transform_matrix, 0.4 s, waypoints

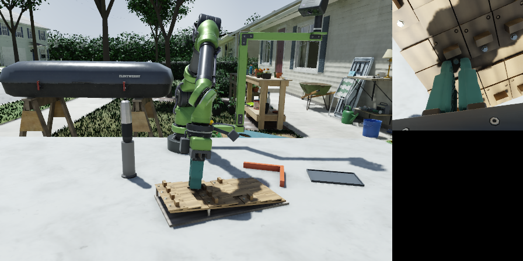R 463 20 50, 13 -8 -99, 98 14 12, 10. Camera 1157 4 359, -97 2 -24, 2 100 1
matrix: -0.131 0.983 0.131 0.463 0.987 0.142 -0.080 0.020 -0.097 0.119 -0.988 0.050; gripper: 0.010

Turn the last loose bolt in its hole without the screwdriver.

matrix: -0.017 0.991 0.136 0.461 0.996 0.028 -0.085 0.018 -0.088 0.134 -0.987 0.050
